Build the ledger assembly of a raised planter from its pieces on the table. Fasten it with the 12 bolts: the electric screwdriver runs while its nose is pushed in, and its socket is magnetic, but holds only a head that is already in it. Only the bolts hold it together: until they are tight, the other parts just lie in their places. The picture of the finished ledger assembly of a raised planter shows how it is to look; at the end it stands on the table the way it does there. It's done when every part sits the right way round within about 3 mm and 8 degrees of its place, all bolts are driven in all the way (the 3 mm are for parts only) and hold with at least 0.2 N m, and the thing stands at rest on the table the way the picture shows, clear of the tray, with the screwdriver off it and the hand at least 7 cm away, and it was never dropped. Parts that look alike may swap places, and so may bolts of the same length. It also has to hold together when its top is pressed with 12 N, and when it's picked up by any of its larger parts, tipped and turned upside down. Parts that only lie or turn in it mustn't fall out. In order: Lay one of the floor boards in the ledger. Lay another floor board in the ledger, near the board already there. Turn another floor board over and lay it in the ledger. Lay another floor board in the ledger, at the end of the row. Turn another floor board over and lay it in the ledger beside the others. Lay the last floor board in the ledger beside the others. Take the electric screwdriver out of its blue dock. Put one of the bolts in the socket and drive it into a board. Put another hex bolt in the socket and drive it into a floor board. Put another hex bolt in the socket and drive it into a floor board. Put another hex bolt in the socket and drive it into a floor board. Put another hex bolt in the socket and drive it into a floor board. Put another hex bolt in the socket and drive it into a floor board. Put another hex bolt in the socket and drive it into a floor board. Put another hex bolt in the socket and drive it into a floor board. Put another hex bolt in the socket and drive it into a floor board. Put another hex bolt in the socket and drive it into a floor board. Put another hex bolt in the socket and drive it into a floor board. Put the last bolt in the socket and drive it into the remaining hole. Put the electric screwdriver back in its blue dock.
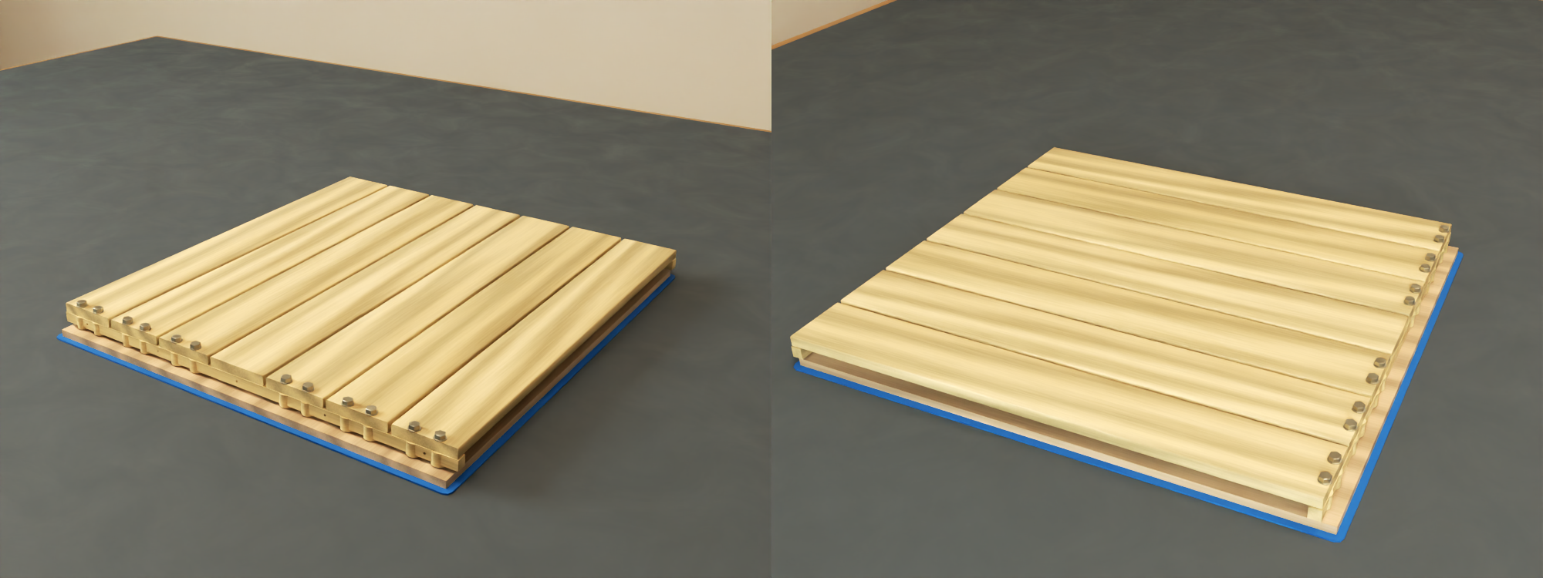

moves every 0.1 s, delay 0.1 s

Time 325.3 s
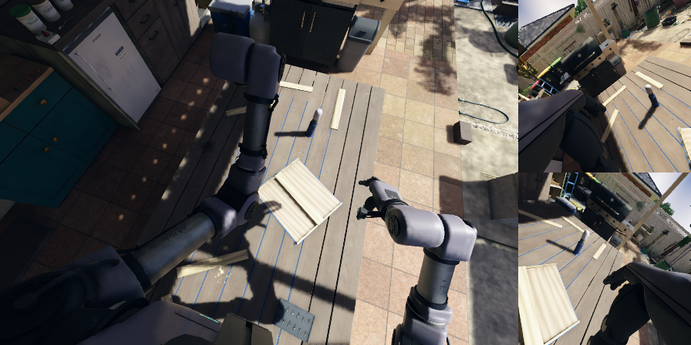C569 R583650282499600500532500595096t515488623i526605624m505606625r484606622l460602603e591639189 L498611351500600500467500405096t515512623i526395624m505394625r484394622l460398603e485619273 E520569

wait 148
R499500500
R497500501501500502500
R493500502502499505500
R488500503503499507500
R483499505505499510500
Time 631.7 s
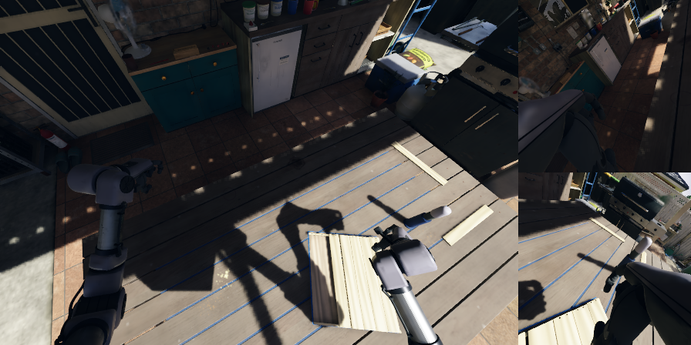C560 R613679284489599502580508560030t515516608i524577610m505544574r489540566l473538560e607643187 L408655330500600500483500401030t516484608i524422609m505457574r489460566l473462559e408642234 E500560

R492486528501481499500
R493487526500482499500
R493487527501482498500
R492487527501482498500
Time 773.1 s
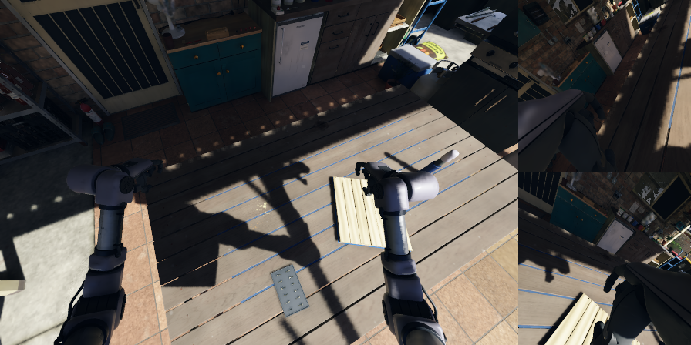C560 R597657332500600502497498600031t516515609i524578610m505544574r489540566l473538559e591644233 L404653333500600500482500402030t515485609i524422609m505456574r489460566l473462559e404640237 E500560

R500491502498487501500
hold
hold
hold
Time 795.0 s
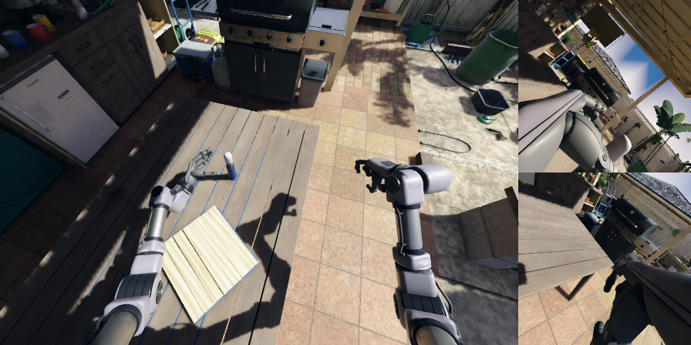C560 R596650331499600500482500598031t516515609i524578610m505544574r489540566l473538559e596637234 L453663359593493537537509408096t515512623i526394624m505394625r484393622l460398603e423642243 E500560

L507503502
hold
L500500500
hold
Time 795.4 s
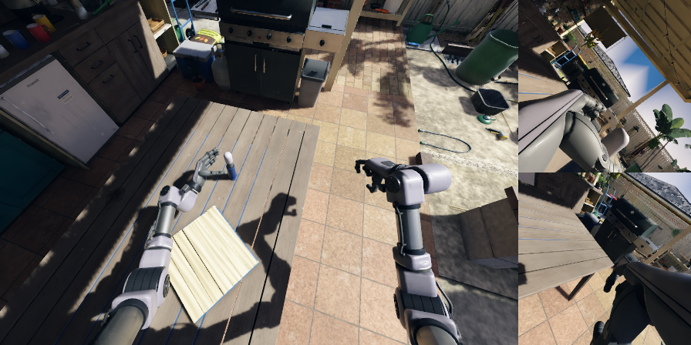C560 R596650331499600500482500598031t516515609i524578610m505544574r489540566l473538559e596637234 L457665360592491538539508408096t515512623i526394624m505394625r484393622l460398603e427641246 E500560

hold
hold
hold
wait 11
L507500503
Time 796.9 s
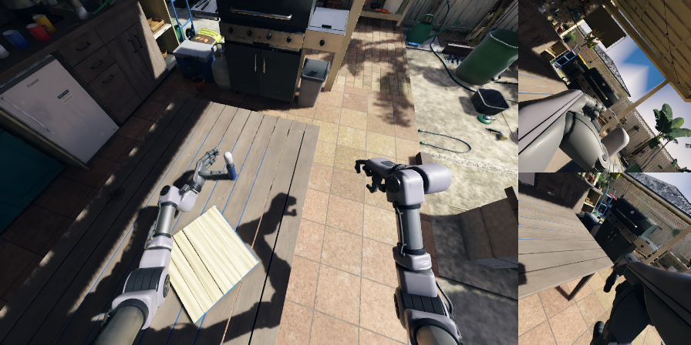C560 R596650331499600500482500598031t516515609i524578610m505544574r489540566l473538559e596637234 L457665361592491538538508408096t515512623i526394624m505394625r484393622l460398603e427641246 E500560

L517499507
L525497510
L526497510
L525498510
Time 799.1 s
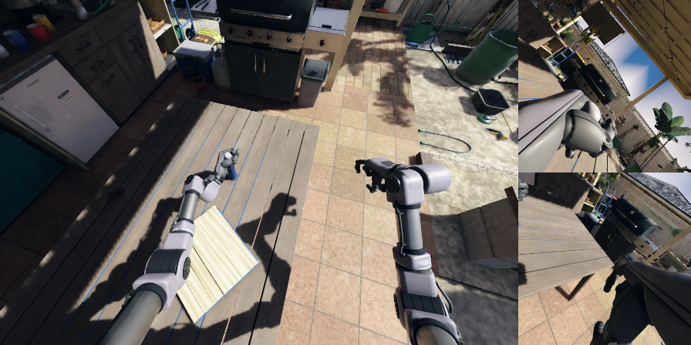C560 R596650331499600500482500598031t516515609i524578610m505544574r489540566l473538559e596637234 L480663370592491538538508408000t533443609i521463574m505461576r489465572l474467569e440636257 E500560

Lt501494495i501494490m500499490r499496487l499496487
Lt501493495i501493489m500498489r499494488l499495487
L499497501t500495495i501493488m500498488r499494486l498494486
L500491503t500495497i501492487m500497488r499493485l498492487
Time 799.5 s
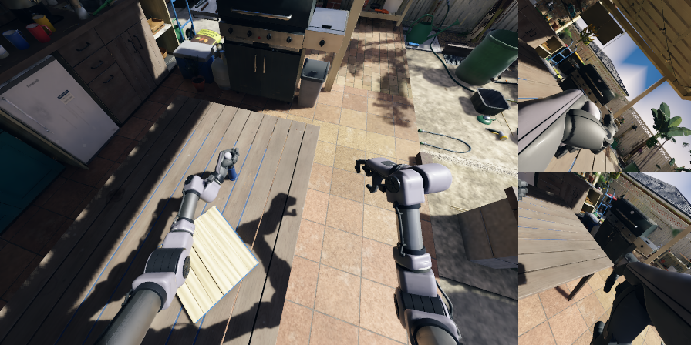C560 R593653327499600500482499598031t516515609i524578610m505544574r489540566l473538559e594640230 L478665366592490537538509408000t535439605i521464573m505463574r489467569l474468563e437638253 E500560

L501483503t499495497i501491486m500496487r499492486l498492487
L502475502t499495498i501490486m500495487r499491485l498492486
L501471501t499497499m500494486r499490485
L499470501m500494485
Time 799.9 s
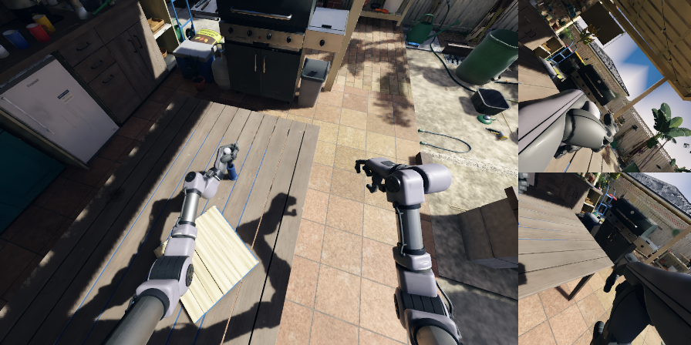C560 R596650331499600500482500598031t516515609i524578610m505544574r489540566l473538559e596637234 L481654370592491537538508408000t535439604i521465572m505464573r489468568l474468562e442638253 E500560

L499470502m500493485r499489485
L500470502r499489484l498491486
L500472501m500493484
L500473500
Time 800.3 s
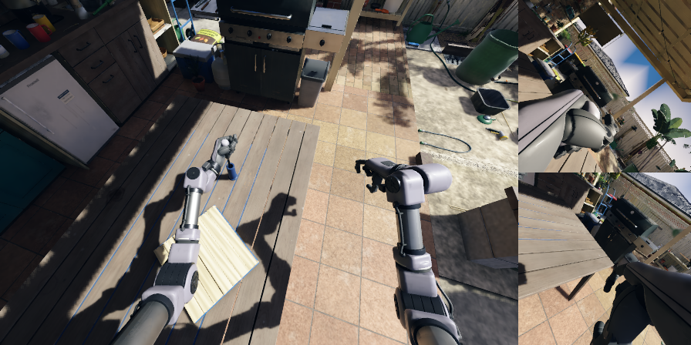C560 R596650331499600500482500598031t516515609i524578610m505544574r489540566l473538559e596637234 L480641371592491538538508408000t536440604i521465572m505464572r489468567l474469561e445641249 E500560

L501481500m500494484r499489484l498491486
Lt499497498
Lm500494484
Lt499495497m500493483
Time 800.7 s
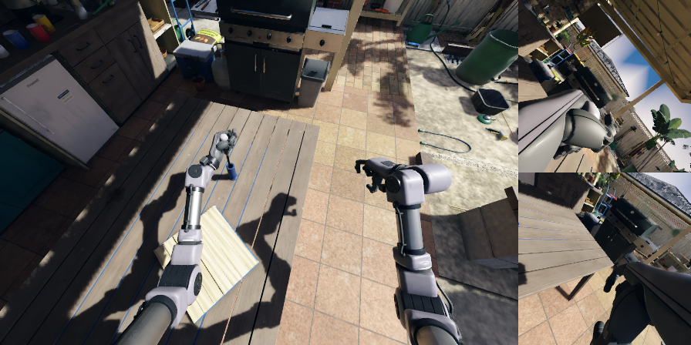C560 R596650331499600500482500598031t516515609i524578610m505544574r489540566l473538559e596637234 L480635371592491538538508408000t536440605i521465571m505465571r490469566l474469560e448641248 E500560

Ll498491486
hold
hold
Lm500493483
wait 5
L500499500500500501500
hold
hold
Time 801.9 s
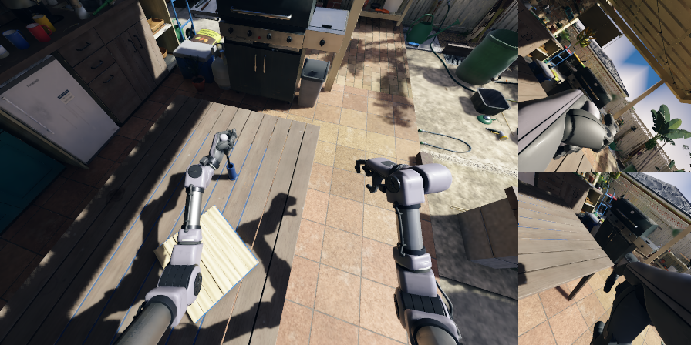C560 R596650331499600500482500598031t516515609i524578610m505544574r489540566l473538559e596637234 L480635371592491538539508408000t536440604i521465571m505465571r490469566l474469560e448641248 E500560

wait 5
Lm500493482
hold
hold
hold
hold
Rt500501500i500498500
Rt500505500i500495500
Rt500508500i499492500
Rt500511500i499490500
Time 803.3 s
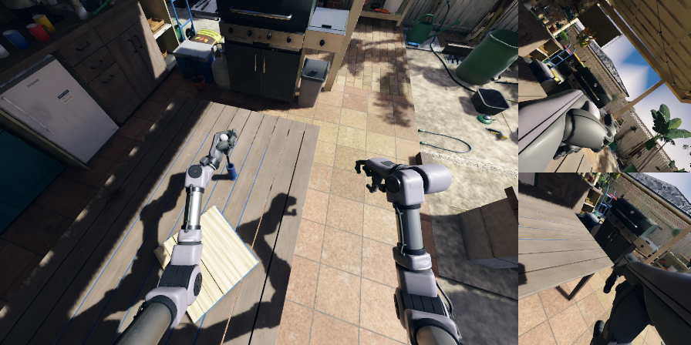C560 R596650331499600500482500598027t516518609i523575610m505544574r489540566l473538559e596637234 L480635371592491538538508408000t536440604i521465571m505465571r490469566l474469560e448641248 E500560

Rt500511500i499489500
Ri500495500
Rt500505500i500495500
Rt500499499i500498499
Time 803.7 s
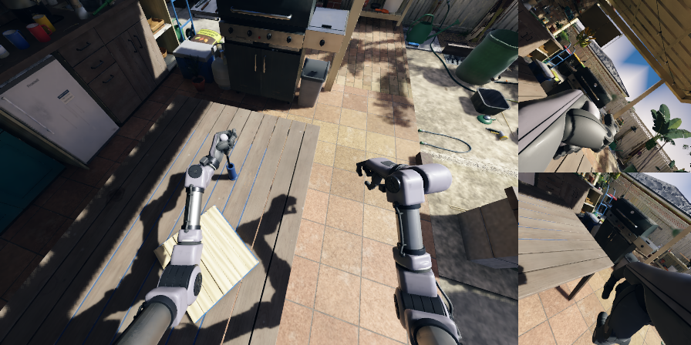C560 R596650331499600500482500598009t516530609i522564610m505544574r489540566l473538559e596637234 L480635371592491538538508408000t536440604i521465571m505465571r490469566l474469560e448641248 E500560

Rt500499498i499492497m500500498r500500498l500500499
Rt501508495i499485493m500500497r500500497l500500497
Rt502515493i499482491m500500497
Rt501513495i499490495m500500497r500500497
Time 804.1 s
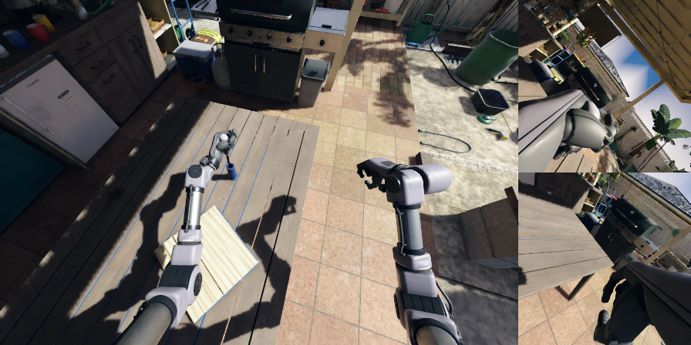C560 R596650331499600500482500598000t517536605i521550604m505544571r489540564l473538557e596637234 L480635371592491538538508408000t536440604i521465571m505465571r490469566l474469560e448641248 E500560

Rt499496503i501511506m500500503r500500503l500500503
Ri501512506r500500503l500500503
Rt499493504
hold
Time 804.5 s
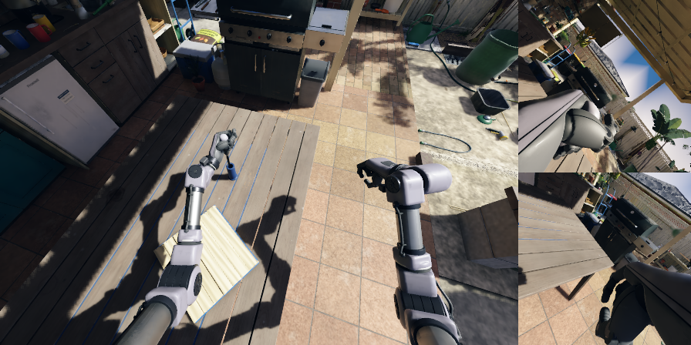C560 R596650331499600500482500598003t516534607i522559609m505543574r489540566l473538559e596637234 L480635371592491538538508408000t536440604i521465571m505465571r490469566l474469560e448641248 E500560

hold
hold
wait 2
L500499497500502501500
L499498485500508501500
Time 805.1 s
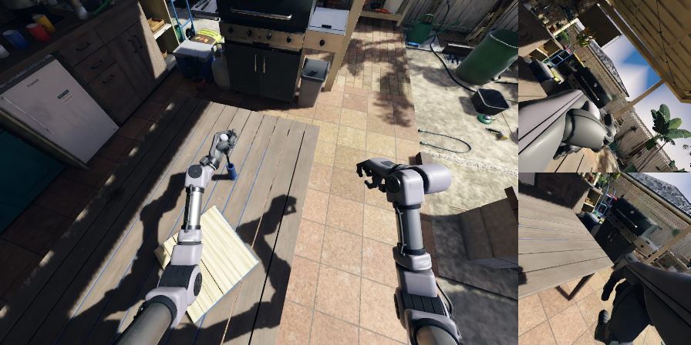C560 R596650331499600500482500598006t515531608i522561610m505544574r489540566l473538560e596637234 L481635370592491537538508408000t536440604i521465571m505465571r490469566l474469560e448641248 E500560

L499498473499513500500
L500497466500516500500
L501497464500517501500
L501496465500517501500
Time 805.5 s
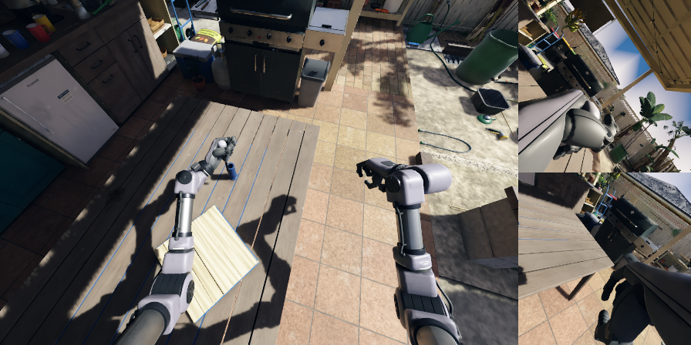C560 R596650331499600500482500598006t515531608i522561610m505544574r489540566l473538560e596637234 L481634356598492516517508402000t536440604i521465571m505465571r490469565l474470560e441645242 E500560

L500497464500518500500m500493483
L500496464501518500500
L500495464501518500500
L501496464501519500500
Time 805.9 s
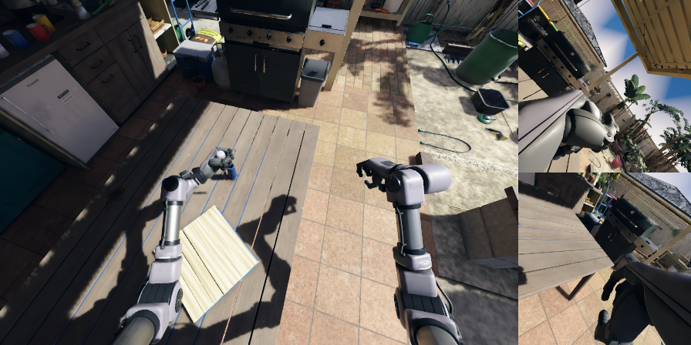C560 R596650331499600500482500598006t515531608i522561610m505544574r489540566l473538560e596637234 L481632341599491494495508400000t536440604i521465571m505465571r490470565l474470560e435646238 E500560

L501497465500518500500l498490487
L501496468500517501500
L500497474501514501500
L500498486501508500500l498490488
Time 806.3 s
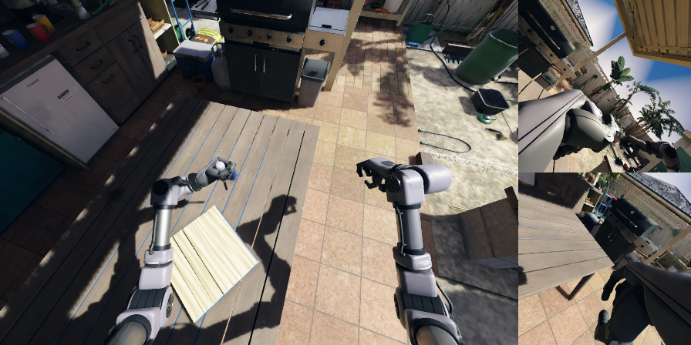C560 R596650331499600500482500598006t515531608i522561610m505544574r489540566l473538560e596637234 L482631326595491470471508405000t536439604i521465571m505466570r490470565l475470559e429647235 E500560

Lt499497499
Lr499488487
hold
Lm500492484
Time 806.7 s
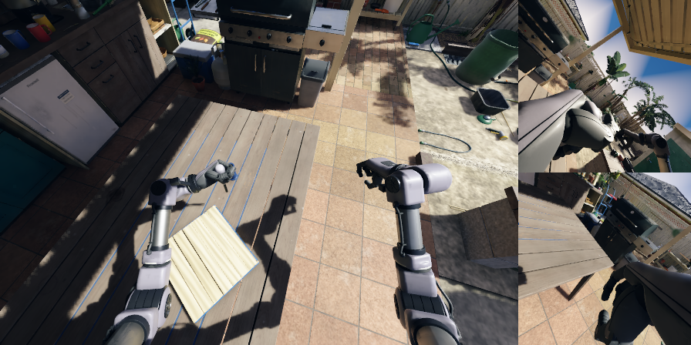C560 R596650331499600500482500598006t515531608i522561610m505544574r489540566l473538560e596637234 L481631323594491466467509406000t536440604i521465572m505466570r490470564l475470559e428646235 E500560

B499502499
Ll498490489 B496507498
Lr499487488 B493513497
B489519496
B486525494
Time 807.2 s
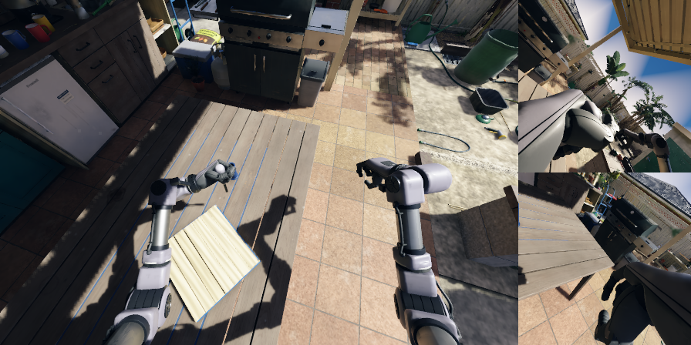C560 R591650331499600500481500598006t515531608i522561610m505544574r489540566l473538560e592636235 L477630323594491466467509406000t536440604i521465572m505466570r490470564l475470559e424646235 E500560

Lm500492485l498490490 B484530492
B481535491
B478539490
Ll498490490 B475545489
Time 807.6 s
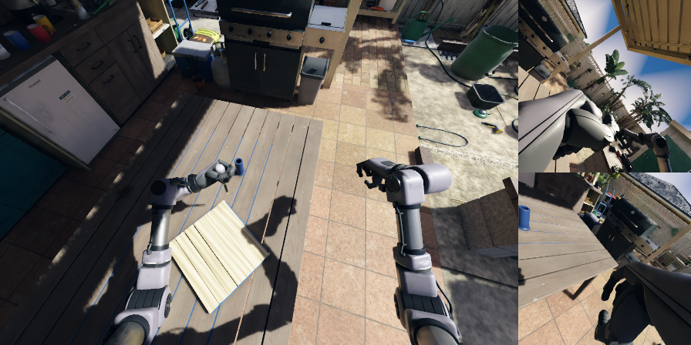C560 R591651329499600500482500598006t515531608i522561610m505544574r489540566l473538560e590638231 L477631321594491466467509406000t536440604i521465572m505466570r490470565l474470559e421647232 E500560

Lr499487488 B473549488
Li501491486 B472552487
B470555486
B469558485
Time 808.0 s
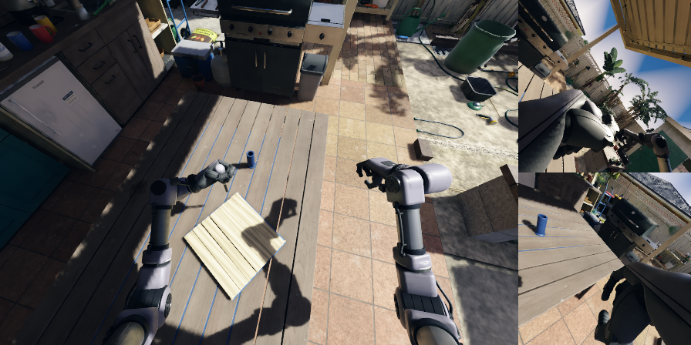C560 R594650329499600500482500598006t515531608i522561610m505544574r489540566l473538560e595637232 L480631321594491466467509406000t536440604i521465572m505466571r490470565l474469559e427646233 E500560

B468559485
B467560485
Lm500492485 B466563484
Lr499487489 B466563484
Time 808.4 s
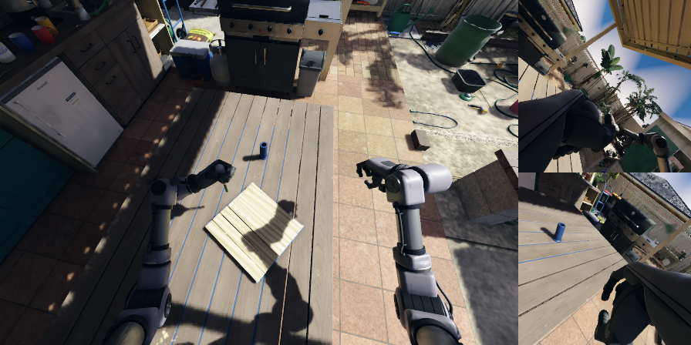C560 R592649324499600500482499598006t515531608i522561610m505544574r489540566l473538560e589636225 L477629316593491465466509406000t536440604i521465572m505466570r490470565l474469559e420645227 E500560

Li501491485 B465564484
B466563484
B467560485
B468559485
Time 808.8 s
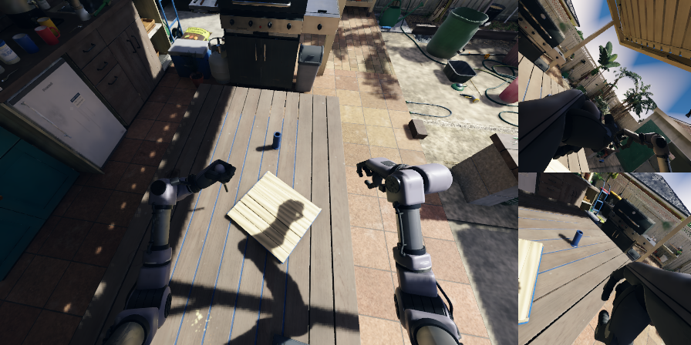C560 R594651328499600500482500598006t515531608i522561610m505544574r489540566l473538560e595638232 L480631321593491465466509406000t536440604i521465572m505466571r490470565l474469559e427647234 E500560

B469558486
B470556486
B472552487
B474547488
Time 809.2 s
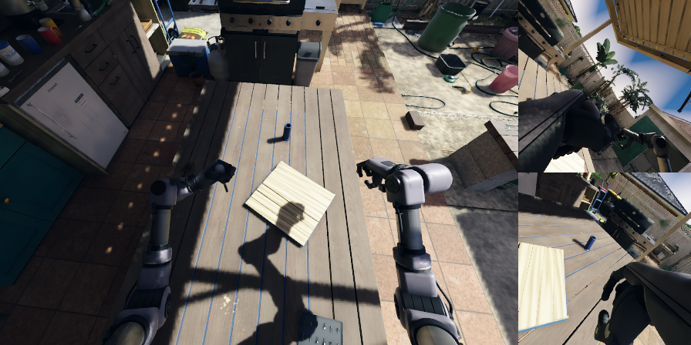C560 R596650326499600500483500599006t515531608i522561610m505544574r489540566l473538560e595637230 L482630321593491464465509407000t536440604i521465572m505466571r490470565l474469559e427646233 E500560

Lm500492486 B476544489
B479538490
B481534491
B484529493
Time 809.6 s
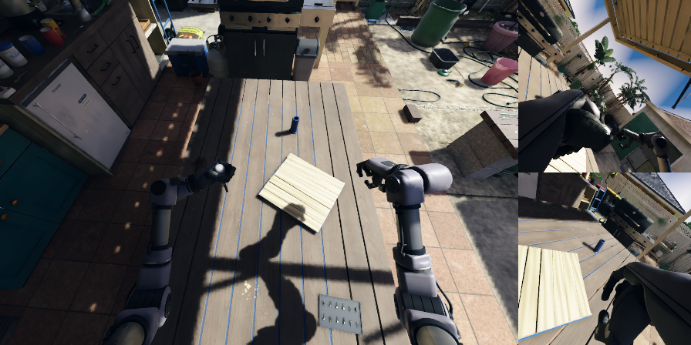C560 R595653331499600500482500598006t515531608i522561610m505544574r489540566l473538560e596639234 L481633323594491466467509406000t536440604i521465572m505466571r490470565l474469559e428648235 E500560

B487524494
B490518496
B493512497
B497506498
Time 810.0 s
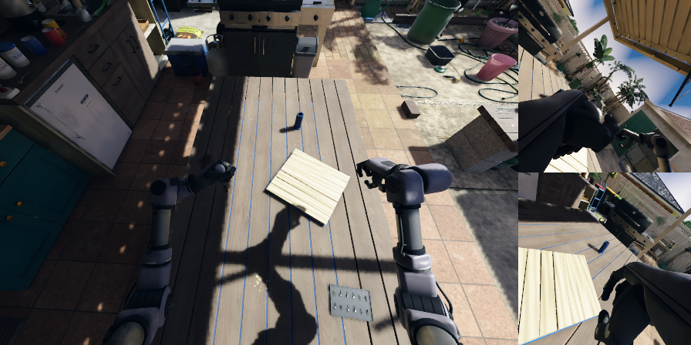C560 R591651326499600500483500598006t515531608i522561610m505544574r489540566l473538560e591638230 L477631320593491465466509406000t536440604i521465572m505466571r490470565l474469559e423647232 E500560

Li501491484
hold
hold
hold
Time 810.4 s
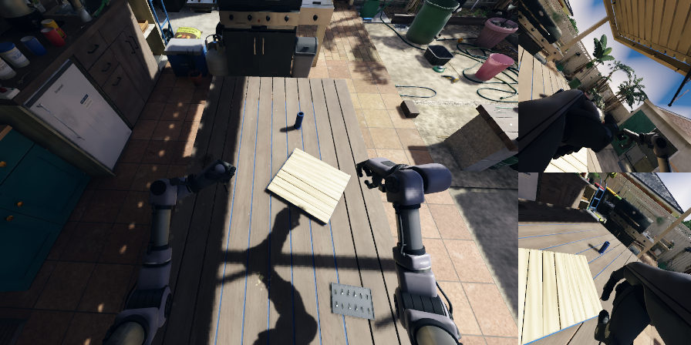C560 R593651328499600500482499598006t515531608i522561610m505544574r489540566l473538560e592638231 L478631321593491465466509406000t536440604i521465572m505466571r490470565l474469559e424647233 E500560

hold
hold
hold
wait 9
R498501497500498500500
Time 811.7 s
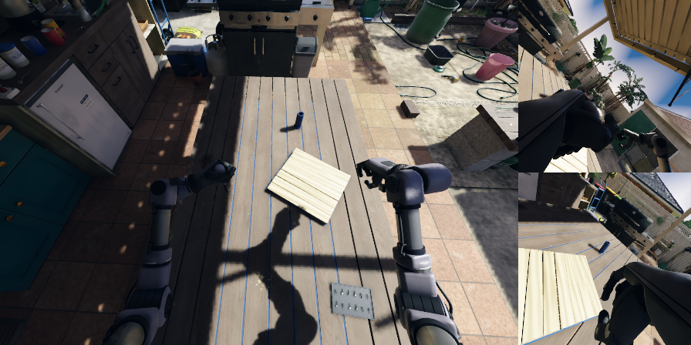C560 R593651327499600500482500598006t515531608i522561610m505544574r489540566l473538560e592638231 L478631321593491465466509406000t536440604i521465572m505466571r490470565l474469559e424647233 E500560

R493504489500492500500
R489507481501486500500
R487509476501483501500
R487509475501483501500
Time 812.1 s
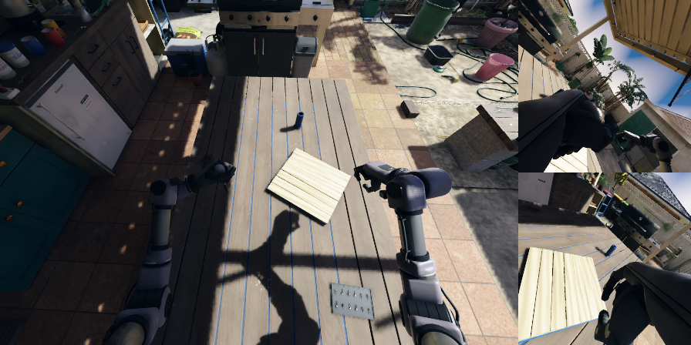C560 R590652323499600501471499596006t515531608i522561610m505544574r489540566l473538560e596638226 L478631321593491465466509406000t536440604i521465572m505466571r490470565l474469559e424647233 E500560

R486508476501483501500
R486508475500482501500
R488509475500481501500
R489511474501481501500
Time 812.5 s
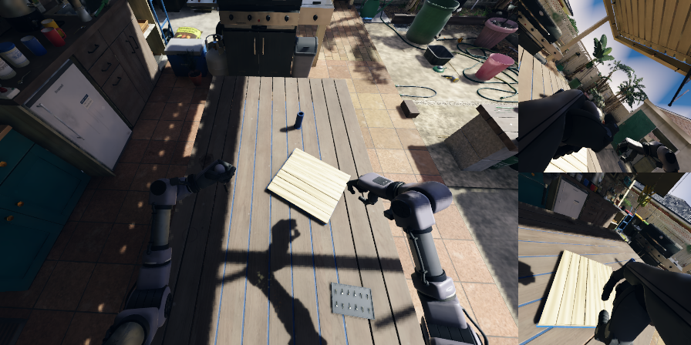C560 R584656312498600502448498585006t515531608i522561610m505544574r489540566l473538560e603635215 L478631321593491465466509406000t536440604i521465572m505466571r490470565l474469559e424647233 E500560

R489511473501482501500
R489512472500482500500
R491511472500482500500
R492511471501482501500
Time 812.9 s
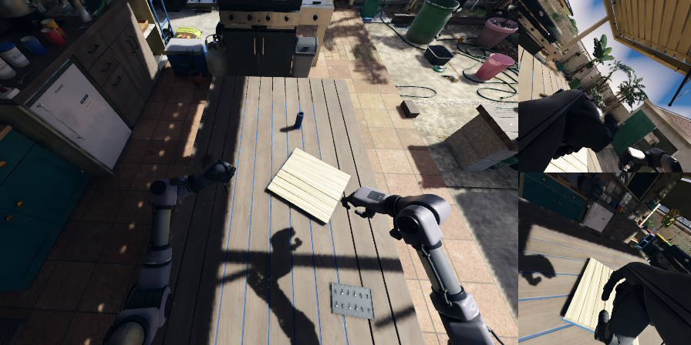C560 R579661300498600503426496567006t515531608i522561610m505544574r489540566l473538560e610631206 L478631321593491465466509406000t536440604i521465572m505466571r490470565l474469559e424647233 E500560

R493511469500482501500
R493512468500482500500
R494512469500482500500
R496513468500482500500
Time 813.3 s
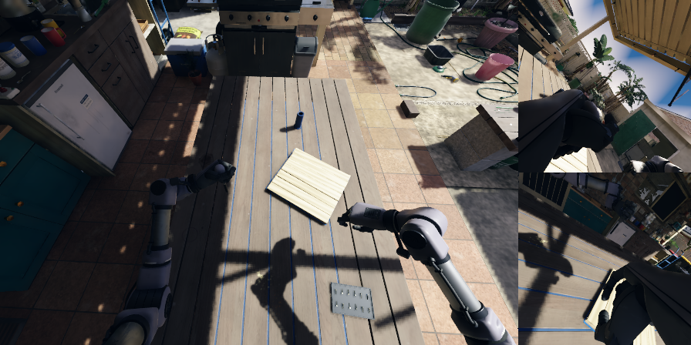C560 R575666287497600503411496545006t515531608i522561610m505544574r489540566l473538560e617623198 L478631321593491465466509406000t536440604i521465572m505466571r490470565l474469559e424647233 E500560

R498513468500482500500 Li501492484
R499513466500482499500
R500514465500482499500
R501516464499483499500
